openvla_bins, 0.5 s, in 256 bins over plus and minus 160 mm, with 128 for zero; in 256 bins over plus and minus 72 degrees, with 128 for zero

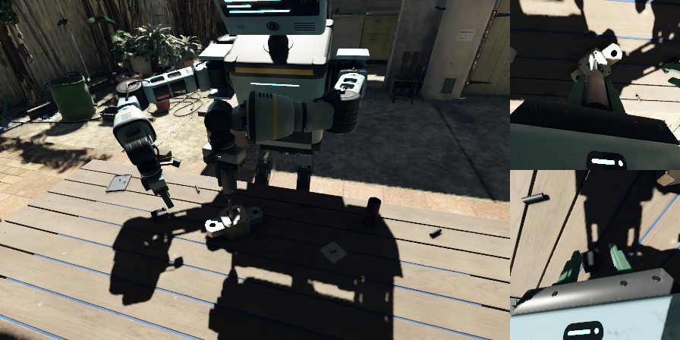R -302 103 973, 21 77 61, 45 48 -76, 52. L -81 40 820, 4 83 56, -89 -22 39, 33. Base. Camera 690, -4 -83 -55

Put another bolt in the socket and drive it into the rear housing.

97 147 150 120 112 135 121 128 128 129 128 128 128 53 128 128 128
